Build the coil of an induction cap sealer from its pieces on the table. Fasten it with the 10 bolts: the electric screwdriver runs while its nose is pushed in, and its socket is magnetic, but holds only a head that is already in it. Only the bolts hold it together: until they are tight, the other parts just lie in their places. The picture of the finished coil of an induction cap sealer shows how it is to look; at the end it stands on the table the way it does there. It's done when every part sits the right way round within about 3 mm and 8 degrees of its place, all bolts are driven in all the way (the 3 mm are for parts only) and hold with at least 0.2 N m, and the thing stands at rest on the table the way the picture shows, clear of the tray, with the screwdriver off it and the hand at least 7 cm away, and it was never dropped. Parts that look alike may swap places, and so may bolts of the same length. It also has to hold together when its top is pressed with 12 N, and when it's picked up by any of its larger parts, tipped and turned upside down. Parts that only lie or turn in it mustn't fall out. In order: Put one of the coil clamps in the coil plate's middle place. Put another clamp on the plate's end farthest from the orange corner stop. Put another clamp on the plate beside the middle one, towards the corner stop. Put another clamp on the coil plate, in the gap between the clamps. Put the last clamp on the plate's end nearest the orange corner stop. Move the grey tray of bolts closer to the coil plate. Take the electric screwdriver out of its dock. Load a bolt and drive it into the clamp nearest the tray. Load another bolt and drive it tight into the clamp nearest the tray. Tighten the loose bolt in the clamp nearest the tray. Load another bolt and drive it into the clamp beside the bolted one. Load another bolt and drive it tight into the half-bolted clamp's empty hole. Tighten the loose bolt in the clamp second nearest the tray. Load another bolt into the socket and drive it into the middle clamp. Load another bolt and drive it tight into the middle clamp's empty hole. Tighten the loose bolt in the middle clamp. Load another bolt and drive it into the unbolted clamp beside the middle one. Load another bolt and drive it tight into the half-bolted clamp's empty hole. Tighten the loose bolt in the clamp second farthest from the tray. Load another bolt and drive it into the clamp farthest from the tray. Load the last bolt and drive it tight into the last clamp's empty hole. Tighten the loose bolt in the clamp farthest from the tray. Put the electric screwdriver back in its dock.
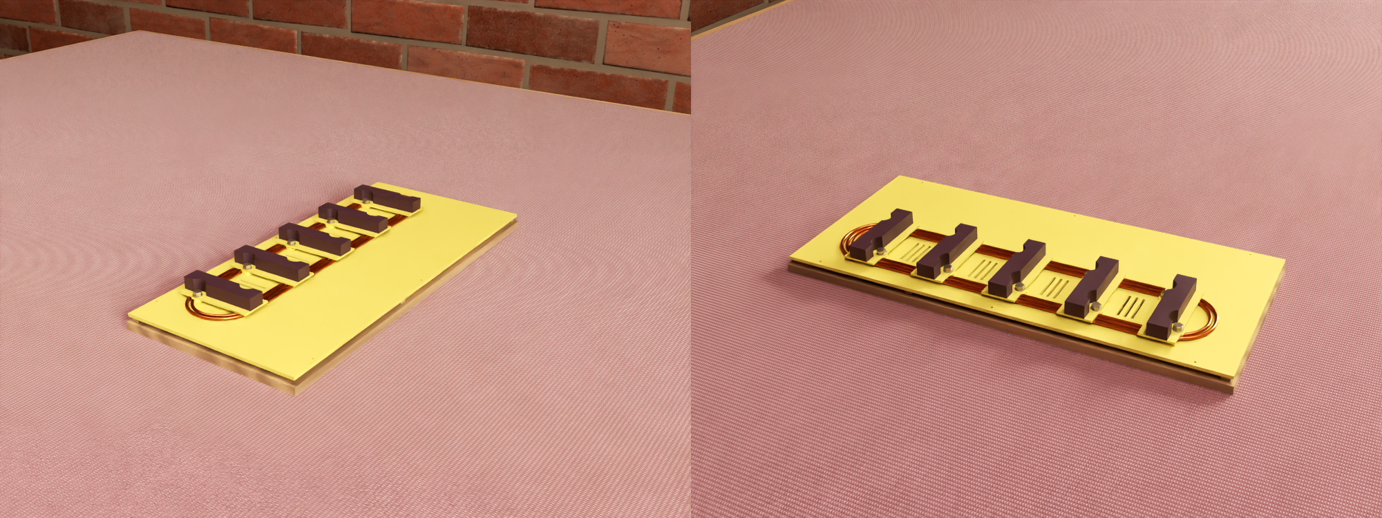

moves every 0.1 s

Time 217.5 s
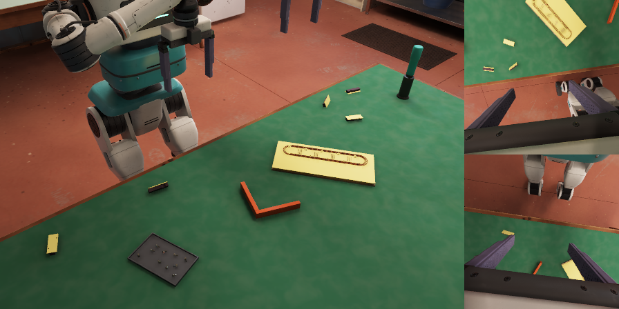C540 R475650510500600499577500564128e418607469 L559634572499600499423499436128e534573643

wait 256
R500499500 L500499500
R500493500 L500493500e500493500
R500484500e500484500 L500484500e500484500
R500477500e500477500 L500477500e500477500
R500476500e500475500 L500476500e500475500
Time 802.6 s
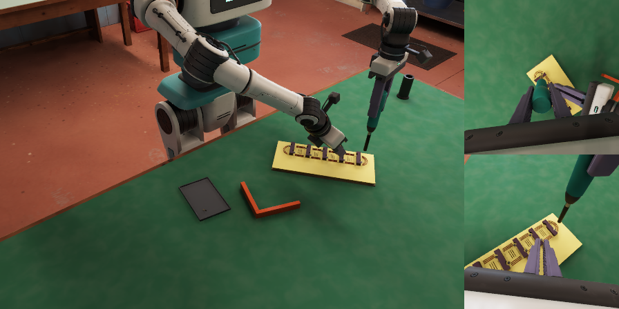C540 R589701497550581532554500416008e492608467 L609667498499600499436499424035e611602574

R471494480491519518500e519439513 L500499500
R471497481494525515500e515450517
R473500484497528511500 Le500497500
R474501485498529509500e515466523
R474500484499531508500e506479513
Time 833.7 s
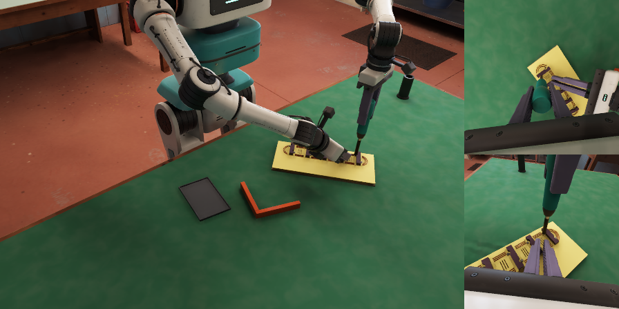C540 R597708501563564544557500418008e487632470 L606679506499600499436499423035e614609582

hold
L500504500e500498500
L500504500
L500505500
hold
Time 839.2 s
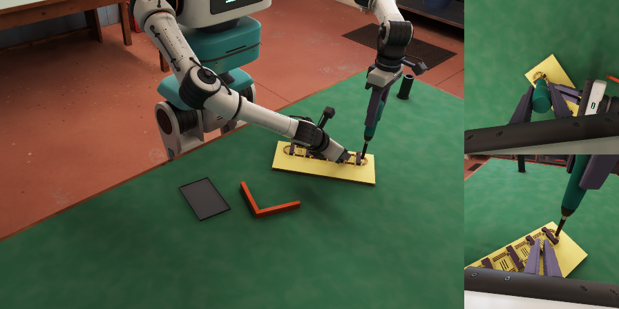C540 R597708501563564544557500418008e487632471 L608675498499600499436499423035e611606574

hold
hold
hold
hold
hold
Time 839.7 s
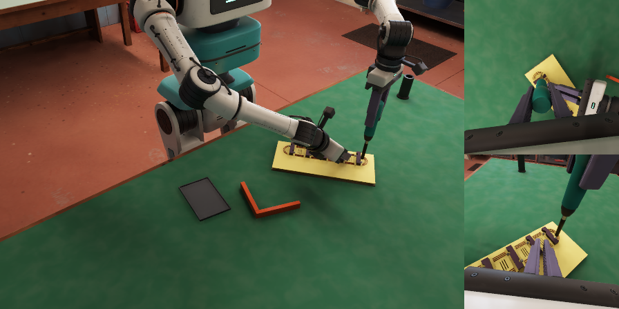C540 R597708501563564544557500418008e487632471 L608675498499600499436499423035e611606574

L500500499
L501502499
L501504500
L501505500
L501504500
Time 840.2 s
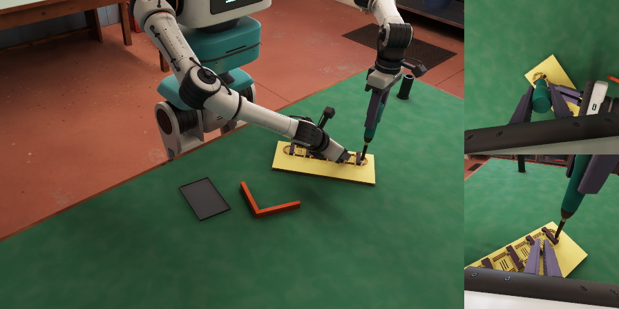C540 R597708501563564544557500418008e487632471 L609677498499600499436499423035e611607574

L500503500
L499502500
L499501500
L500501500
L500501500
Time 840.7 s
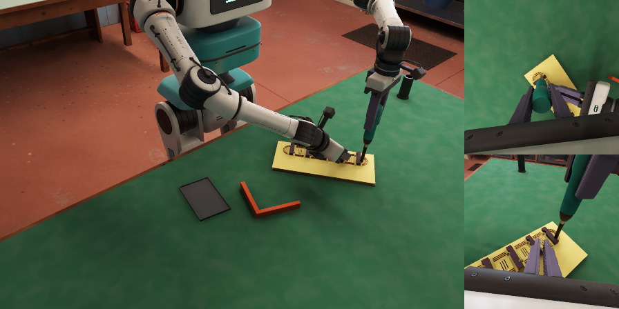C540 R597708501563564544557500418008e487632471 L608678498499600499436499423035e611607574

L500501500
hold
hold
hold
hold
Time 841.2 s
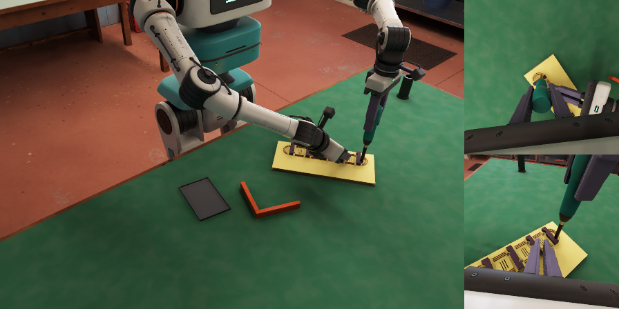C540 R597708501563564544557500418008e487632471 L608679498499600499436499423035e611608574

hold
hold
hold
L500499499
L500500499
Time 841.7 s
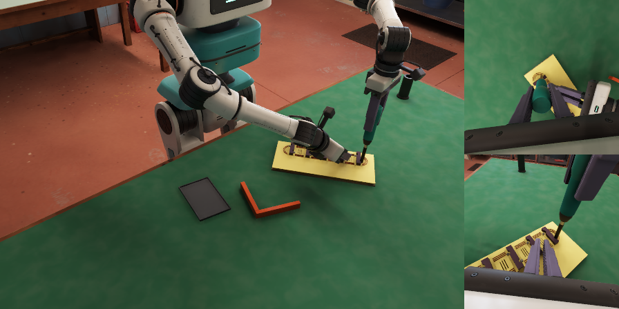C540 R597708501563564544557500418008e487632471 L608679498499600499436499423035e611608574

L500500499
L500500498
L501500498
hold
L500500499
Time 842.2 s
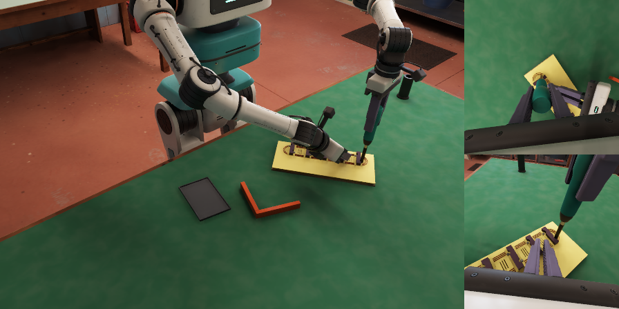C540 R597708501563564544557500418008e487632471 L609679497499600500436499423035e610608573

L500500500
L500501501
L500502500
L500503500
L500504500
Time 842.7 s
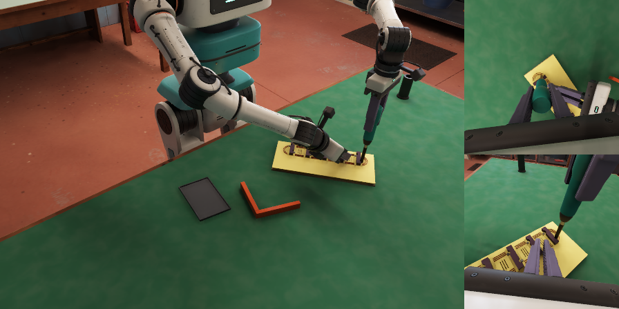C540 R597708501563564544557500418008e487632471 L608679498499600499436499423035e611608573

L500505500
L500505500
hold
hold
L500505500
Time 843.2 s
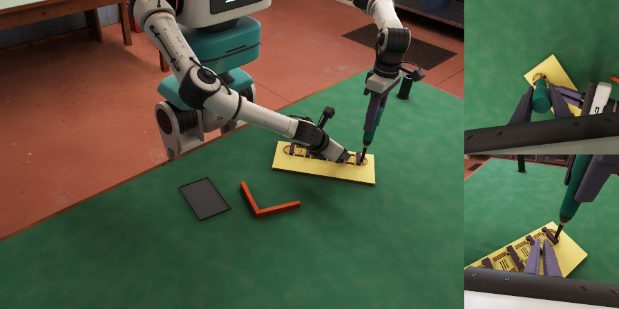C540 R597708501563564544557500418008e487632471 L608679498499600499436499423035e611608573

hold
hold
hold
hold
L500505500
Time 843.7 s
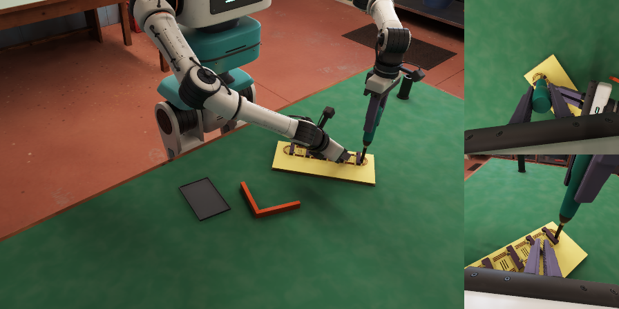C540 R597708501563564544557500418008e487632471 L608679498499600499436499423035e611608573

hold
hold
L500505500
hold
hold
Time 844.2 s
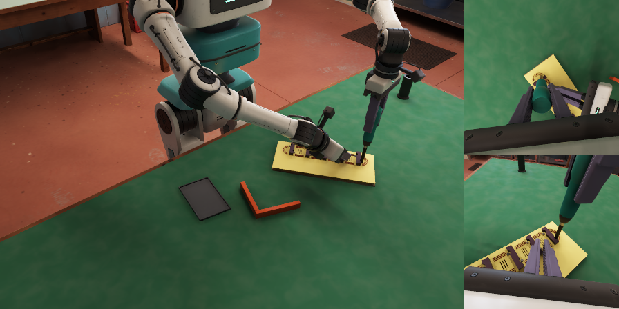C540 R597708501563564544557500418008e487632471 L608680498499600499436499423035e611608573

L501505500
hold
hold
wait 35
L500504500
L500503500
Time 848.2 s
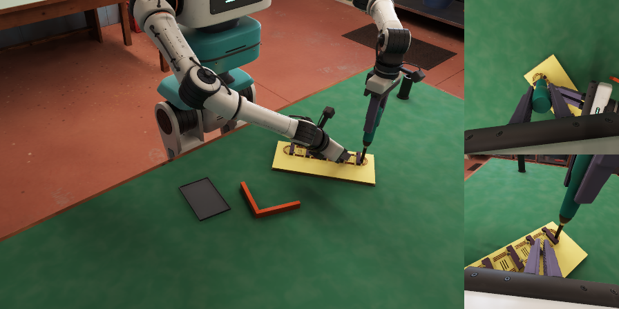C540 R597708501563564544557500418008e487632471 L608680498499600499436499423035e610608573

L501501500
L501500500
L501498500
L500496500
L500493500
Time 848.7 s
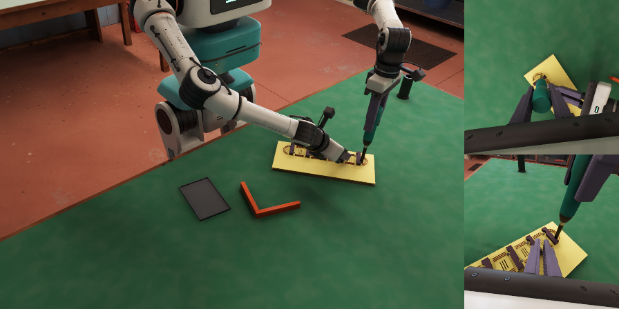C540 R597708501563564544557500418008e487632471 L609679498499600499436499423035e611608574

L501488500
R497501499 L501482500
R496498499499499502500 L502480501
R494493496496499505500 L505475505
R490488493493500509500 L508471511
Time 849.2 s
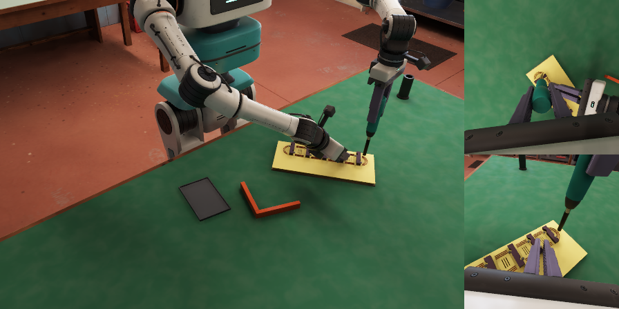C540 R595707501560567543558500418008e487628469 L610670499499600499436499423035e612603575

R482484489490500514500 L512469518
R474483486489500518500 L517470525
R467484483488500518500 L519472531501499500500
R461487482489500516500e503447499 L521475534501498500500
R456489484492500512500 L522480535500495500500
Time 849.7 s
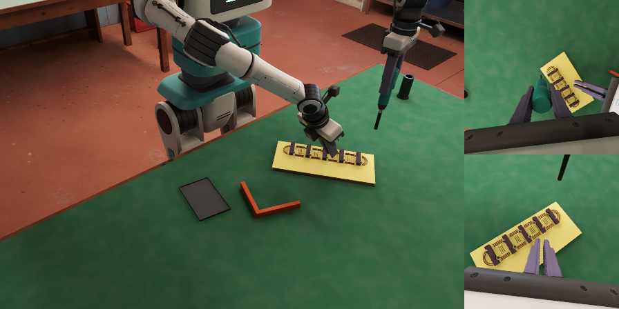C540 R580698492538589526557499418008e491598466 L619654513499600499437499422035e616597588

R453491487495500509500 L522486537500492500500
R450493488496500507500e470482487 L524493539501489500500
R450493487497499506500e461494483 L527497540501486500500e503502535
R450494487497499506500e458501483 L527499541500485500500
R452493486496500506500e460500486 L525498541500484500500
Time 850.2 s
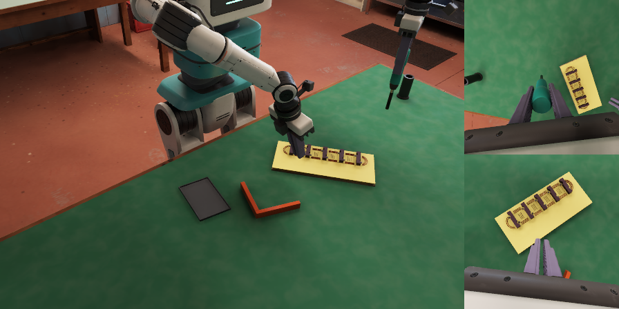C540 R554694485527595518557500418008e474588458 L633650534500600499455499410035e619596608

R451494487496500507500e459502488 L524499541500484500500
R451493486497499507500 L525499541500484500500
R450493486497499506500e458501494 L525500542501484500500
R452493485496500506500 L525500543501485500500
R452492485496500506500e456505498 L526499543500485500500
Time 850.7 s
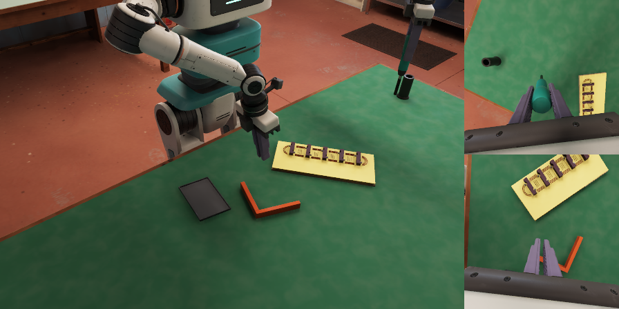C540 R527690477517598511557499418008e452588454 L646651558500600499484499401035e617598626

R450492485497500506500 L527499543500484500500
R450493485497500506500e456504504 L526498543501484500500
R451493486496500507500e458506507 L525498543501484500500
R452493486496500507500 L525499541500485499500
R454492486497500506500e460509512 L526499540500485499500
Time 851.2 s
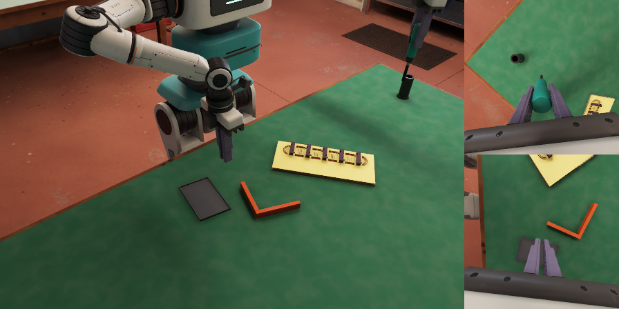C540 R501686469506600504557500418008e427591456 L661651581500600498514498401035e613599638

R460493487497499506500 L527498541501484500500
R466495489497499505500 L526499541501484500500
R477496493498500503500 L523500537500486499500
R486497497499500502500 L519500531500489499500
R493498498500500502500 L514499521501492499500
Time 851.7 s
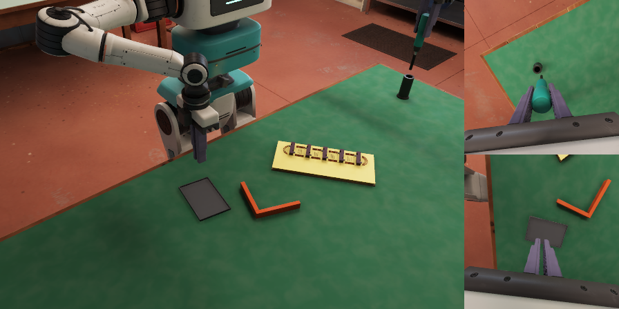C540 R486683464501600500557500418008e412594462 L673650601500600498539498408035e611599642

L510500514501494500500
L505500507
hold
L499499499500500499500
hold
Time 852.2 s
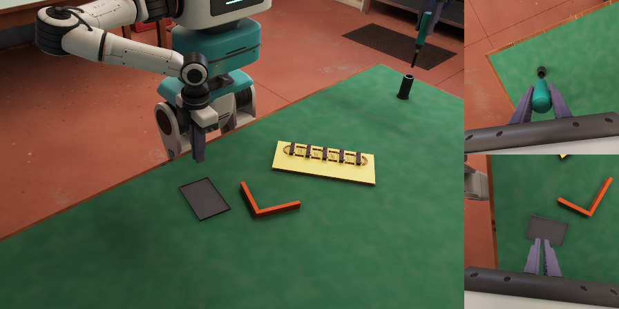C540 R485683464499600500557501418008e413594462 L676651606500600499545499411035e611599641

hold
hold
hold
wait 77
L500501500
L500504500
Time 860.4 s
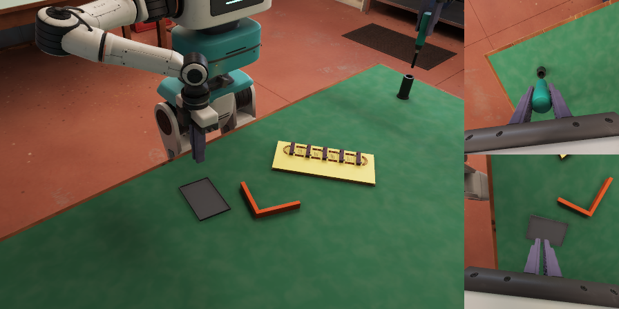C540 R485683464499600500557501418008e413594462 L676652606501600499545499411035e611599642

L500509500
L500514500
L500520500
L500524500
L500525501
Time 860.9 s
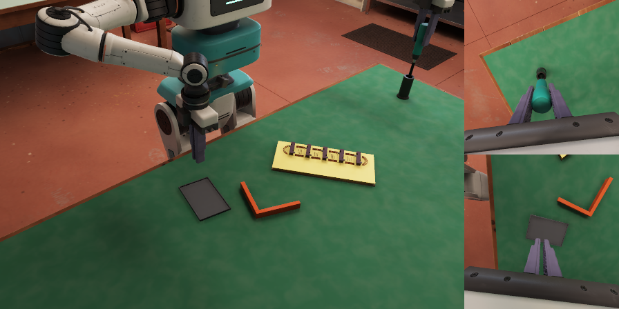C540 R485683464499600500557501418008e413594462 L676662606501600499545499411035e610601643

L499525501
L499525500
L499524499
L499521499
L499518500
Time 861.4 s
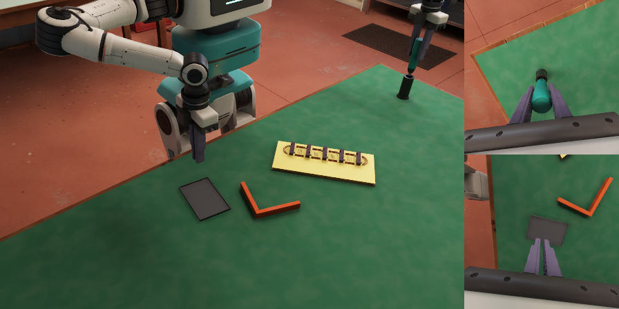C540 R485683464499600500557501418008e413594462 L676676606501600499545499411035e610603643

L500514500
L500510500
L500508500
L500506500
L500504500
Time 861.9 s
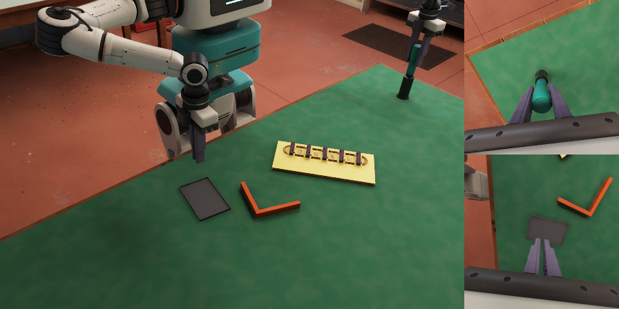C540 R485683464499600500557501418008e413594462 L676681606501600499545499411035e610604643

L500502499
L499501499
hold
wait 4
L499501499500500501535
hold
